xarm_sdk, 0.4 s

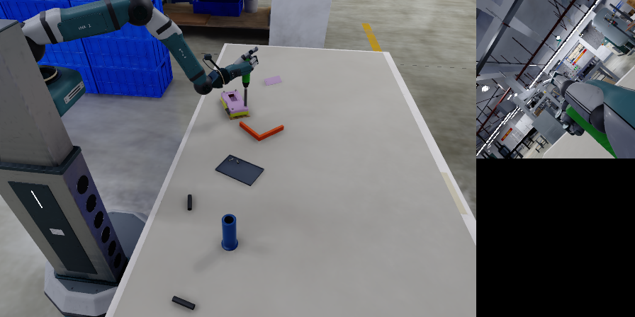R 487 -620 1008, 93 -35 15, -37 -92 15, 0, tips 67 94 79, 22 43 77, 5 41 74. Base. Camera -753 -730 1551, 74 10 -66, 13 -99 0
arm.set_servo_cartesian([487.4, -620.5, 1008.0, 44.8, -77.7, 114.0])
arm.set_gripper_position(0)
arm.move_thumb(67.3, 94.3, 79.4)
arm.move_index(21.6, 42.9, 76.7)
arm.move_middle(4.5, 40.8, 74.4)
base.move(0.0, 0.0, 0.0)

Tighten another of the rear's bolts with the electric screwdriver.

arm.set_servo_cartesian([487.4, -619.5, 1002.7, 44.6, -77.7, 114.2])
arm.move_thumb(64.9, 95.5, 80.0)
arm.move_index(22.5, 43.6, 70.6)
arm.move_middle(4.6, 41.9, 67.2)
